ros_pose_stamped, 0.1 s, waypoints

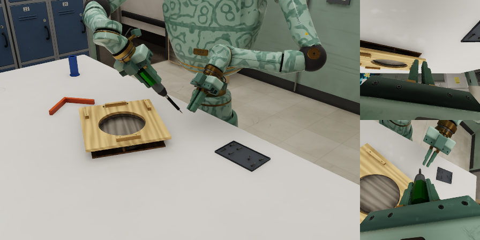R 465 -40 970, -44 43 -79, -3 87 49, 30. L 376 60 859, 63 -28 -72, 55 82 16, 9. Base. Camera 1433 482 1402, -81 -36 -46, -40 91 0
right_pose: {position: {x: 0.4652, y: -0.0399, z: 0.9704}, orientation: {x: 0.071, y: -0.943, z: -0.244, w: 0.215}}
right_gripper: {position: 0.0301}
left_pose: {position: {x: 0.3764, y: 0.0602, z: 0.8591}, orientation: {x: 0.295, y: 0.880, z: -0.036, w: 0.372}}
left_gripper: {position: 0.0094}
base: {forward: 0.0000, left: 0.0000, turn_left: 0.000}

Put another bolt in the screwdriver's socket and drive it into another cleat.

right_pose: {position: {x: 0.4406, y: -0.1145, z: 0.9911}, orientation: {x: 0.072, y: -0.971, z: -0.171, w: 0.153}}
right_gripper: {position: 0.0155}
left_pose: {position: {x: 0.3883, y: 0.1130, z: 0.8484}, orientation: {x: 0.284, y: 0.921, z: -0.032, w: 0.266}}
left_gripper: {position: 0.0097}
